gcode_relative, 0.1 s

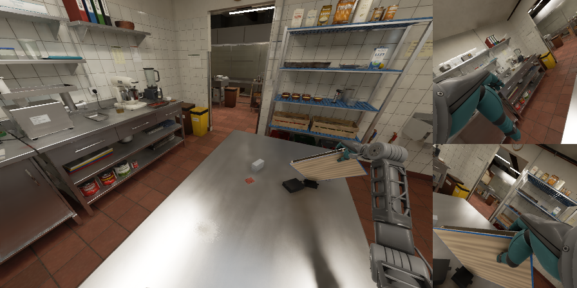R 205 -926 1046, 23 -34 -91, 53 -74 41, 19, tips 14 23 124, 21 57 125, 4 56 125, -12 55 121. L 569 241 1212, 47 -17 -87, -80 32 -50, 96, tips 15 12 123, 22 -106 124, 4 -106 125, -12 -107 122. Base. Head -46 30. Camera 223 -64 1469, 60 -62 -50, -71 -70 0

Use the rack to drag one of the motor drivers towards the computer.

T1 G91 G1 X-5.7 Y3.6 Z0.8 A0.3 B0.1 C-0.1 S3.8
T2 G91 G1 X0.0 Y0.0 Z0.0 A0.0 B0.0 C0.0 S95.6
